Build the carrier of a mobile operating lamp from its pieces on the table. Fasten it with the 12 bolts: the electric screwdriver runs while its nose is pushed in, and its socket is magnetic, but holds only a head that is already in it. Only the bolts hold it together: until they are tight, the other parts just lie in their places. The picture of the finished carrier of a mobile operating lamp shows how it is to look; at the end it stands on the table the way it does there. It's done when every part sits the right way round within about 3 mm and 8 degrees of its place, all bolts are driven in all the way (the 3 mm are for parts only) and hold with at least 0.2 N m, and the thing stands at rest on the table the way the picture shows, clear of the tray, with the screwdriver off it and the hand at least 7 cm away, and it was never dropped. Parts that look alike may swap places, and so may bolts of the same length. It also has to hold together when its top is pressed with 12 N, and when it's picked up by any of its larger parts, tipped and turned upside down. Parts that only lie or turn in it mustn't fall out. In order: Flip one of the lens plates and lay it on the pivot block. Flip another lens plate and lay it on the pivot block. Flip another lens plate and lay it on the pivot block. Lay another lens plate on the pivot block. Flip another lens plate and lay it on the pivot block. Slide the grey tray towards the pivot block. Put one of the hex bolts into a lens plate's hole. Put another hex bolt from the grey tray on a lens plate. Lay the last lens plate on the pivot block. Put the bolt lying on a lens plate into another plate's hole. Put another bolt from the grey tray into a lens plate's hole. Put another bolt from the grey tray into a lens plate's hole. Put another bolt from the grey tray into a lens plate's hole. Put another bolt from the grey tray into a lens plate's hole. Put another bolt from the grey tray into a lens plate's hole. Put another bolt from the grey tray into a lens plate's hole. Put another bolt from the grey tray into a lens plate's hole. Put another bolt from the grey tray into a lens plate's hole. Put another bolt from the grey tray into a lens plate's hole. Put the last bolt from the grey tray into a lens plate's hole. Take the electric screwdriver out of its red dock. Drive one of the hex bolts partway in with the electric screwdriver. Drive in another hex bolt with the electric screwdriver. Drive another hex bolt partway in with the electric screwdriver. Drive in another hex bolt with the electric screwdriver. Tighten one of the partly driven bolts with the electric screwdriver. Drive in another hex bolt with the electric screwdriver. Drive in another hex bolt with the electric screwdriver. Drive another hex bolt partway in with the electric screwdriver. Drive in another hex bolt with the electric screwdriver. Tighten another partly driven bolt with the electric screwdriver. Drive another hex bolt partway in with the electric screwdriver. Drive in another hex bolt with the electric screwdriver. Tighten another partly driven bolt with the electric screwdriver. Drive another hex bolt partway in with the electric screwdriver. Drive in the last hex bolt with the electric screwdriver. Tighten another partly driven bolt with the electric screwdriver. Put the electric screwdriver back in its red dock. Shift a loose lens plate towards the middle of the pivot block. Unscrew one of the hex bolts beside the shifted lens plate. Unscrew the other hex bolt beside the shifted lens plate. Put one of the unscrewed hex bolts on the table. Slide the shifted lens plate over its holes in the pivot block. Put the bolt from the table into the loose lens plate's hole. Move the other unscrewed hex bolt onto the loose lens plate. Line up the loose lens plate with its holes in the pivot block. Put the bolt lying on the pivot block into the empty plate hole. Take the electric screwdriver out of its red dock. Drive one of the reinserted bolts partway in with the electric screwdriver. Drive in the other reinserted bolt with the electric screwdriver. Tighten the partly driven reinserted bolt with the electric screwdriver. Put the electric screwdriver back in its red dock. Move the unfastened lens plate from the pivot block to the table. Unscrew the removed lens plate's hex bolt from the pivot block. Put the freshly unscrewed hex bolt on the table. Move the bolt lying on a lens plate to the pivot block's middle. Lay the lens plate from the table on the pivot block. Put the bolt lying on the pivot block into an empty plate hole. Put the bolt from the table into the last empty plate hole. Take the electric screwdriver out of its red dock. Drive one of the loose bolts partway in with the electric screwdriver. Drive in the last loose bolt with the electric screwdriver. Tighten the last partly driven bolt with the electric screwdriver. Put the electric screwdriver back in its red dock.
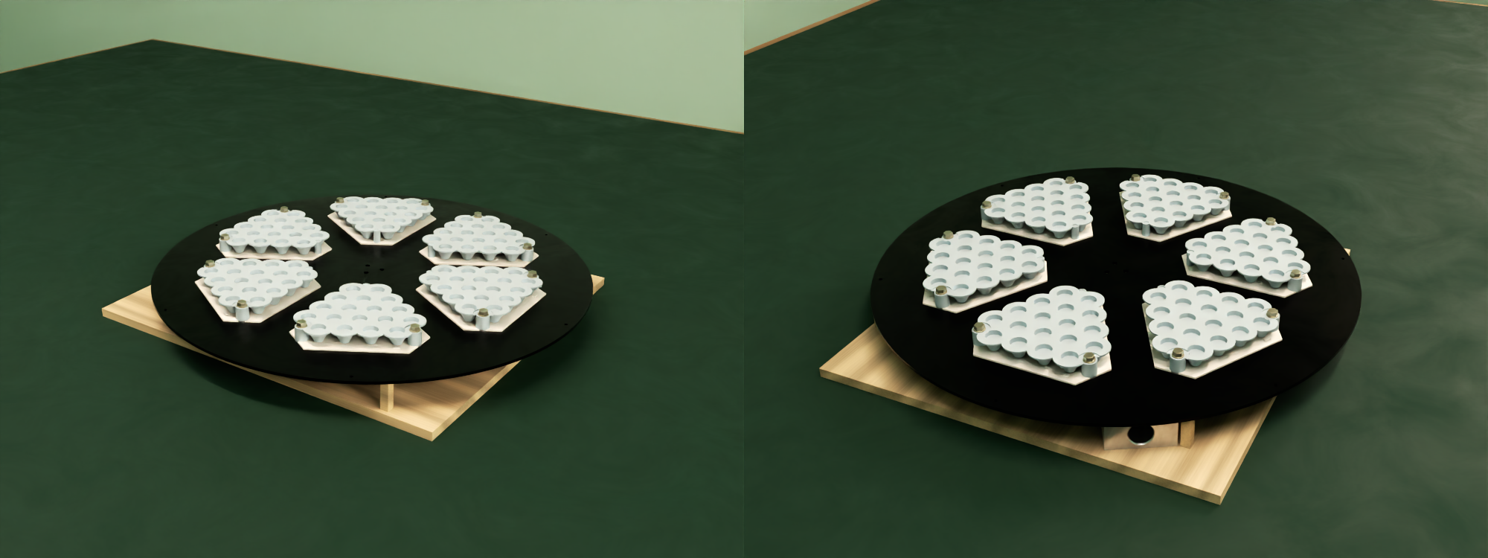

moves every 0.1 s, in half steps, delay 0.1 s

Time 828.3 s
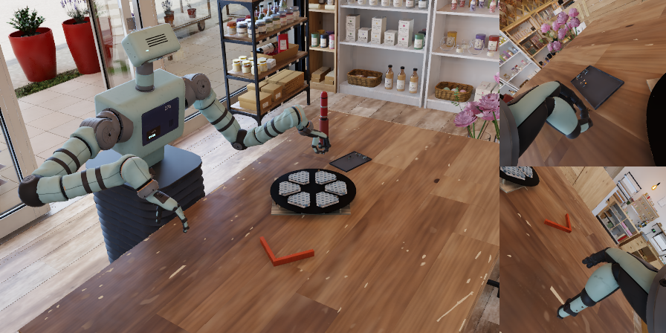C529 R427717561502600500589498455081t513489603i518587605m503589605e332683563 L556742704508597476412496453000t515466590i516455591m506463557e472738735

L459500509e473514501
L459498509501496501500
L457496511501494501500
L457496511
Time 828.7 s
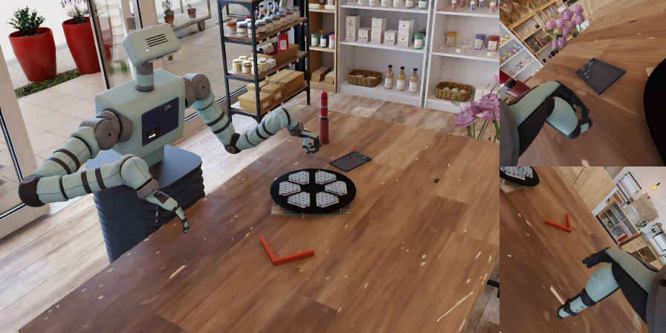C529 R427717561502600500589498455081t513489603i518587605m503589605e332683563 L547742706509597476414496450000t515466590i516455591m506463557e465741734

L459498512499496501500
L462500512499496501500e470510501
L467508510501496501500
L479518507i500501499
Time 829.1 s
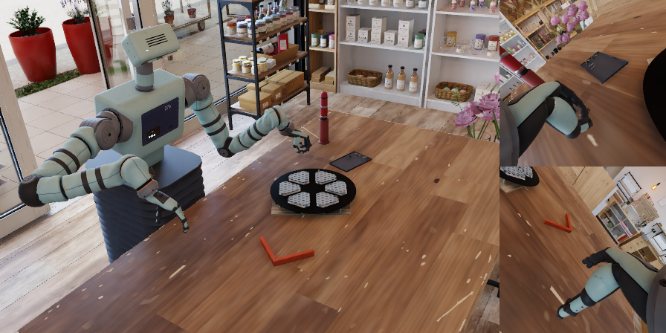C529 R427717561502600500589498455081t513489603i518587605m503589605e332683563 L538743708510597476415496447000t515466590i516455591m506463557e458744735

L489526503
L496534501
L501530501
L501520501e498498518
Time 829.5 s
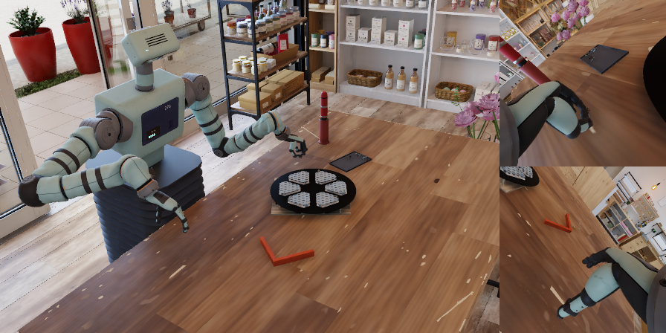C529 R427717561502600500589498455081t513489603i518587605m503589605e332683563 L536750709510597477416495446000t515466590i516455590m506463557e455744738

L500510503
hold
L499498501
hold
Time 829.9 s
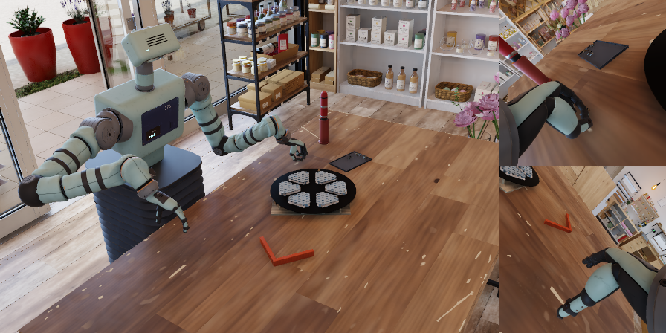C529 R427717561502600500589498455081t513489603i518587605m503589605e332683563 L536752709510597477416495446000t515466590i516455590m506463557e454744740

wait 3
L500500503
L500502503
L499504501
L499506499
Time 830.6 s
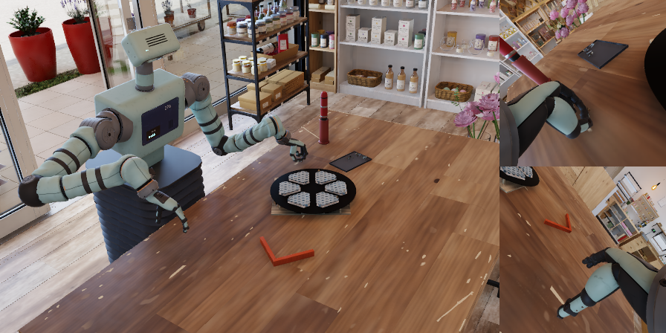C529 R427717561502600500589498455081t513489603i518587605m503589605e332683563 L536753709510597477416495446000t515466590i516455590m506463557e454744741

L499506499
L499506501
L499506501
L500504500
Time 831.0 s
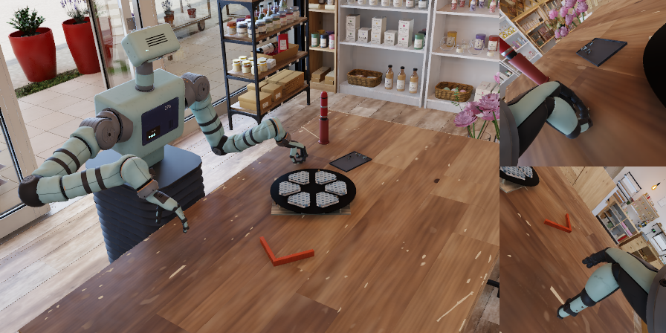C529 R427717561502600500589498455081t513489603i518587605m503589605e332683563 L536755709510597477416495446000t515466589i516455590m506463557e453744741

L500504500
L499498501
hold
hold
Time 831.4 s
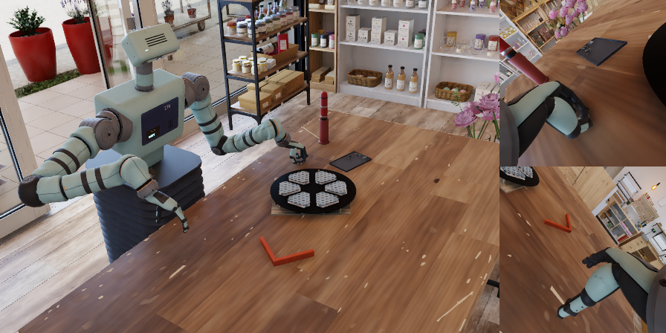C529 R427717561502600500589498455081t513489603i518587605m503589605e332684563 L536755708510597477416495446000t515466589i516455590m506463557e453744741

hold
hold
hold
hold
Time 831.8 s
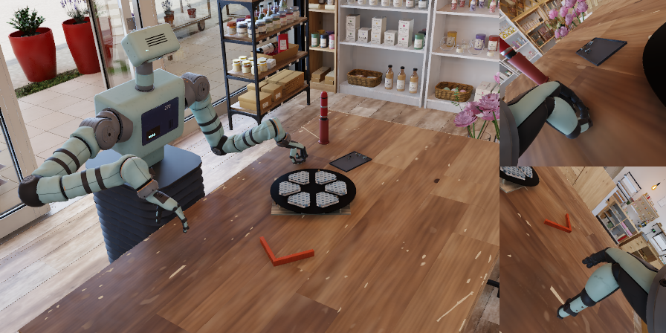C529 R427717561502600500589498455081t513489603i518587605m503589605e332683563 L536755708510597477416495446000t515466589i516455590m506463557e453744741

hold
L501496501i500501500
Li500501500
L499496501t500501500i500499500
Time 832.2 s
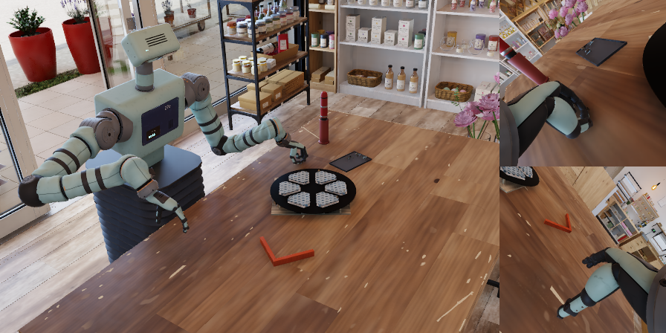C529 R427717561502600500589498455081t513489603i518587605m503589605e332683563 L536755708509597477416495446000t515466590i516455590m506463557e454744741

L499496501t500502500i500498500
Lt500503500i500497500
Lt500505500i499495500m500500502
L500496503t500505501i499495501m500500504
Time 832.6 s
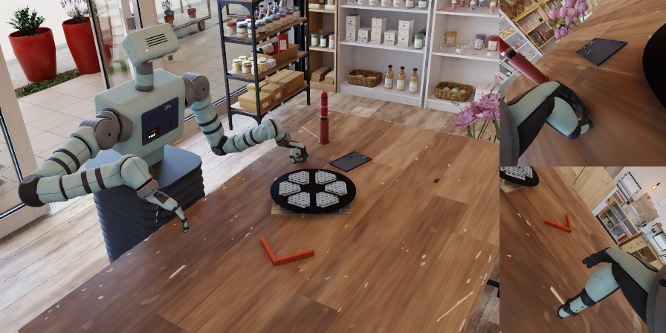C529 R427717561502600500589498455081t513489603i518587605m503589605e332683563 L536754708510597477416495446000t515469590i516452590m506463557e454744741

L500490503
L499482501
L500474500m499500502
L504472496503506500500i500499500
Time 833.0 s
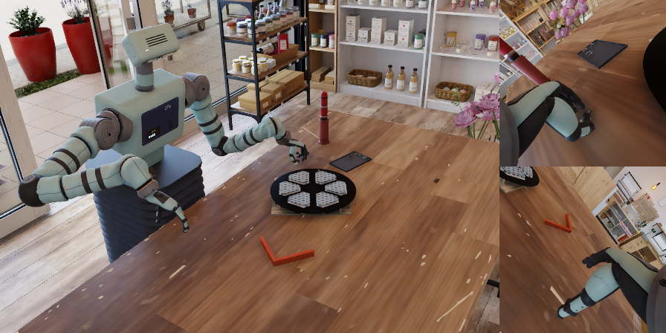C529 R427717561502600500589498455081t513489603i518587605m503589605e332683563 L536751708510597477416495447004t515473591i515448591m506463561e455744739

L511474492506514500500
L520476486508520500500t500501500m500500501
L528480481511526503500
L533480476513530502500
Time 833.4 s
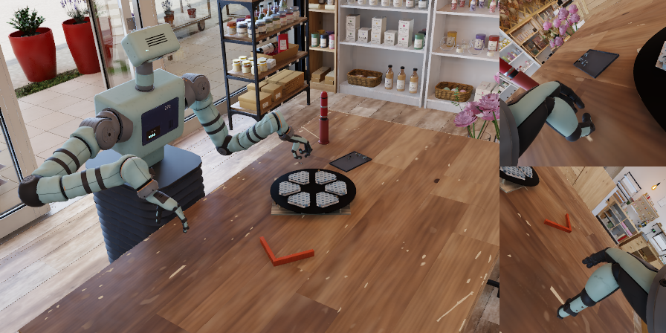C529 R427717561502600499589498455081t513489603i518587605m503589605e332683563 L541746705505598482409498459005t515473591i515448591m505463562e462742738

L531482475513532502500e552476510
L531482475513532502500
L533482476513532502500
L530482476513532502500
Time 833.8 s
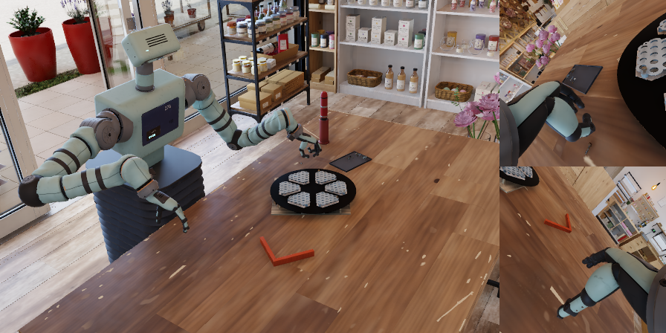C529 R427717561502600499589498455081t513489603i518587605m503589605e332683563 L549743699500600492401499483006t515474590i515447591m505463562e473737739

L529482478511530500500
L523484480508526500500
L519488487506518500500
L511490494504510501500
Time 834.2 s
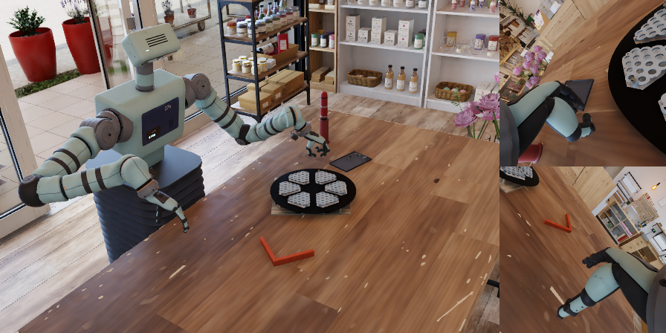C529 R427717561502600500589498455081t513489603i518587605m503589605e332683563 L554740695499600500400499502006t515474590i515447591m505463562e480732739

hold
hold
hold
hold
hold
